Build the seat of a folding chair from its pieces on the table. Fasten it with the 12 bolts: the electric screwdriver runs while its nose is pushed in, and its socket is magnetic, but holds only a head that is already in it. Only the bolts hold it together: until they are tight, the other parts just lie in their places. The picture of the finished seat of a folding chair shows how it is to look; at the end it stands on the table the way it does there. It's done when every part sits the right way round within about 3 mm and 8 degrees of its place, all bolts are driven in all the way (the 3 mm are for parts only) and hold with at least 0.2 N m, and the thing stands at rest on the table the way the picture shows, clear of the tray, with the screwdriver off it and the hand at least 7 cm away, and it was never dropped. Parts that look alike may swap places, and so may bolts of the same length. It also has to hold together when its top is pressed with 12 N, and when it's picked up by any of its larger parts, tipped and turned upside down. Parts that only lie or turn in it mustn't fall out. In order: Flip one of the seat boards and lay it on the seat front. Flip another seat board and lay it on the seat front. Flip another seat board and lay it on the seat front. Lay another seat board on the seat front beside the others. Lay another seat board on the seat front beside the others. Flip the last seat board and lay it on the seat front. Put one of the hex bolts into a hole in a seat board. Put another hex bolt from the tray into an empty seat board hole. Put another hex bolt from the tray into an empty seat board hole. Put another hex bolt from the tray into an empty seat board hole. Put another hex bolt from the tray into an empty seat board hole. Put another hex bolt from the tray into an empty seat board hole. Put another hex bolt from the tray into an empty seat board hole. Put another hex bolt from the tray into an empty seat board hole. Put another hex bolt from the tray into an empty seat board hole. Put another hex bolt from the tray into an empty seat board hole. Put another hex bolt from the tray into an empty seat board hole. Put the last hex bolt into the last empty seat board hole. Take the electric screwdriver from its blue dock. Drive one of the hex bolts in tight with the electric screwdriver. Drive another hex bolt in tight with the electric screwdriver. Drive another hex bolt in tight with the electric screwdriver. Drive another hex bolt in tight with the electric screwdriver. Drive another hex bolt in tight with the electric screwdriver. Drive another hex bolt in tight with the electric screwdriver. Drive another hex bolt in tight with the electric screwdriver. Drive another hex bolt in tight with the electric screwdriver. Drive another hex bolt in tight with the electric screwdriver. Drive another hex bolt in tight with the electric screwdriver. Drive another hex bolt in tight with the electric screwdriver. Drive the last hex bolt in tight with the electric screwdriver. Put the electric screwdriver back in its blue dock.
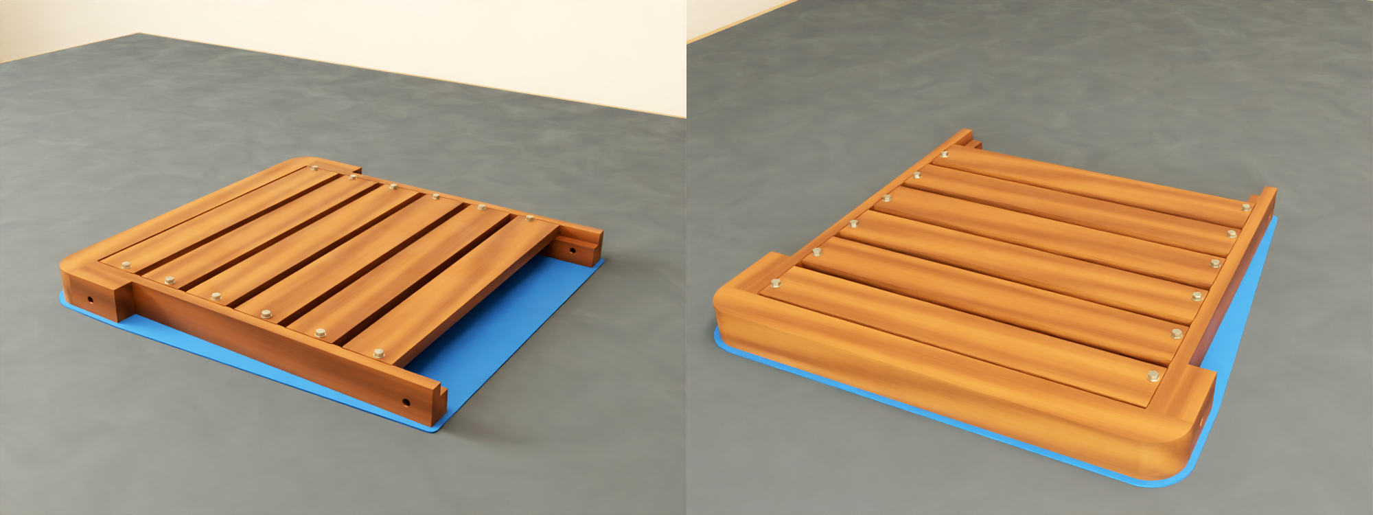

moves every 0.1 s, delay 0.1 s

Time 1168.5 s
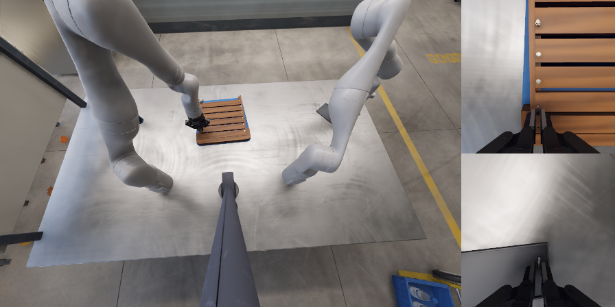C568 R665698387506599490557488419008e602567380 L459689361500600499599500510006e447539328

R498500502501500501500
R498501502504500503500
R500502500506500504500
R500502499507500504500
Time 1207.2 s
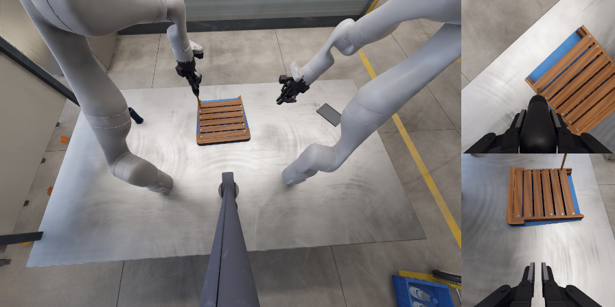C568 R562657383458591498494500600010e588531329 L453653406502600503579500439036e434538335

L500506500
hold
L500506500
hold
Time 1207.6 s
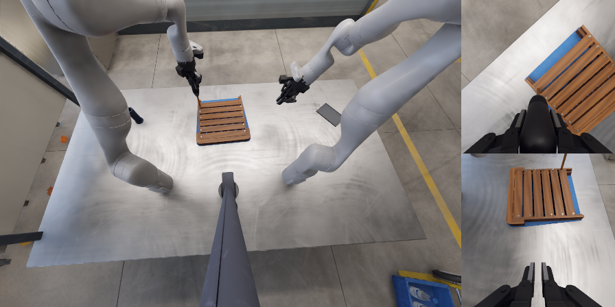C568 R562657383458591498494500600010e588531329 L453653406502600503579500439036e434538335

hold
hold
hold
hold
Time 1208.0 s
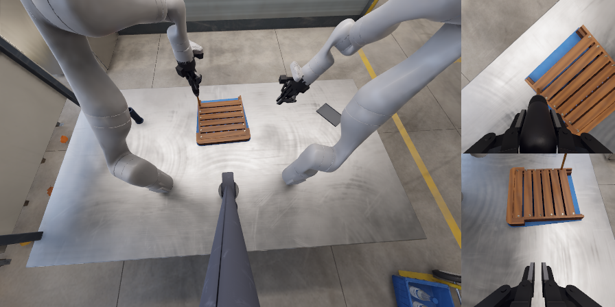C568 R562657383458591498494500600010e588531329 L453653406502600503579500439036e434538335

hold
hold
hold
L500506499
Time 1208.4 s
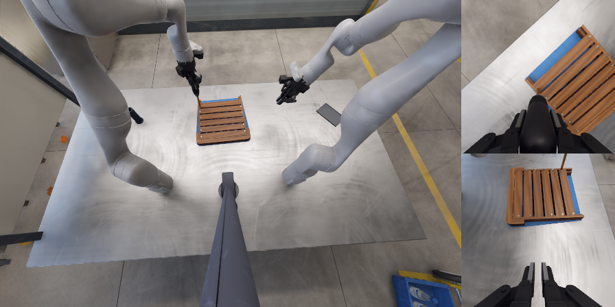C568 R562657383458591498494500600010e588531329 L453653406502600503579500439036e434538335

hold
hold
hold
hold
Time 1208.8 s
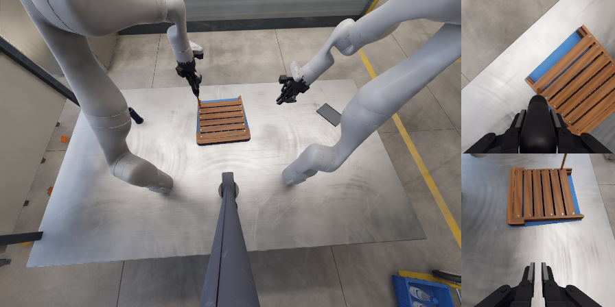C568 R562657383458591498494500600010e588531329 L453653406502600503579500439036e434538335

hold
L500506500
hold
hold
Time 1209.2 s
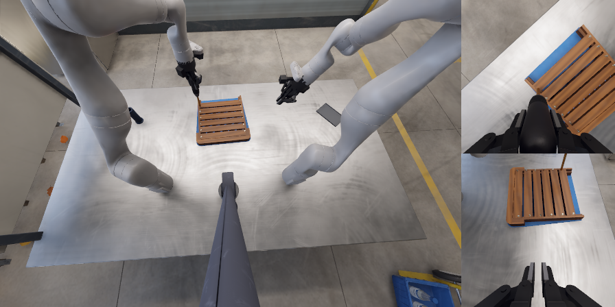C568 R562657383458591498494500600010e588531329 L453654406502600503579500439036e434539335

hold
hold
L500506499
hold
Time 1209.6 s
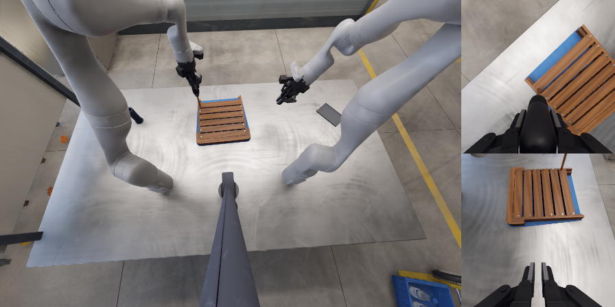C568 R562657383458591498494500600010e588531329 L453654406502600503579500439036e434539335

hold
L500506500
hold
L500507499
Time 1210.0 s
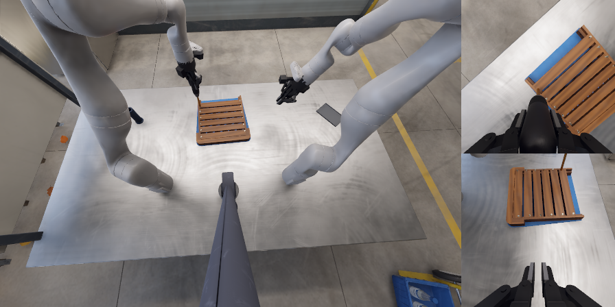C568 R562657383458591498494500600010e588531329 L453654406503600503580500440036e434539335

L500506499
hold
L500506499500500500500
hold
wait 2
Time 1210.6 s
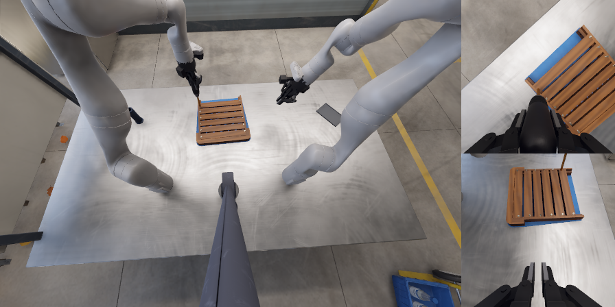C568 R562657383458591498494500600010e588531329 L453654406502600503580500439036e434539335

hold
hold
hold
hold
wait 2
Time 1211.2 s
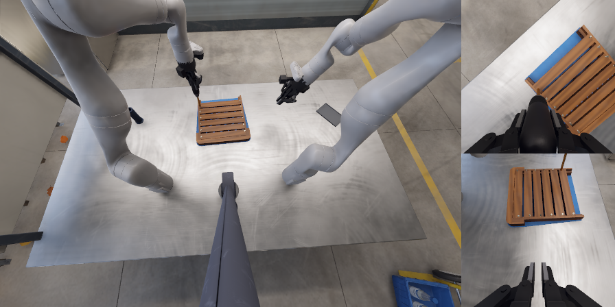C568 R562657383458591498494500600010e588531329 L453654406502600503580500439036e434539335

hold
hold
hold
hold
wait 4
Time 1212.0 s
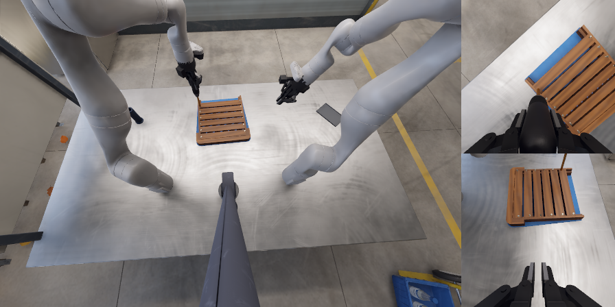C568 R562657383458591498494500600010e588531329 L454654406502600503580500439036e434539335

hold
hold
hold
hold
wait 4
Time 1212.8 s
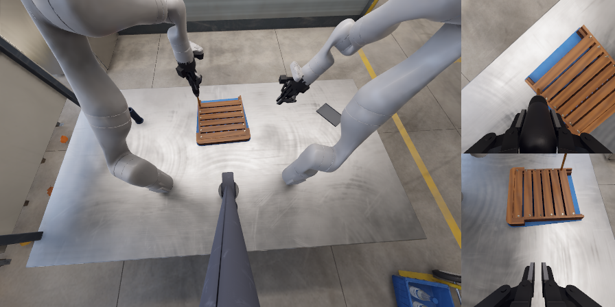C568 R562657383458591498494500600010e588531329 L453654406502600503580500439036e434539335

hold
hold
L499504499
L499501499
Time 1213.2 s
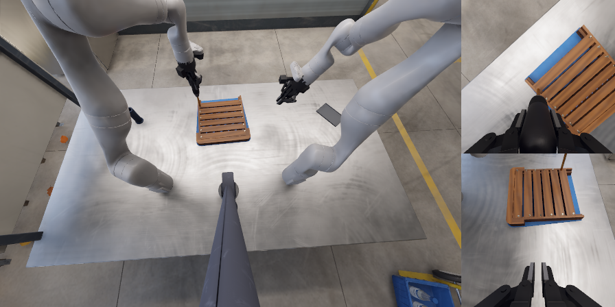C568 R562657383458591498494500600010e588531329 L453654406502600503580500439036e434539335

L499497498
L500493498
L501491492
L502488483
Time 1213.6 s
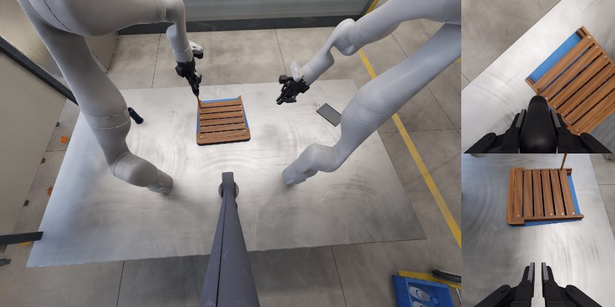C568 R562657383458591498494500600010e589531329 L453652405503600505580500439036e433537333

L503491477
L504495476
L503497483
L501498492
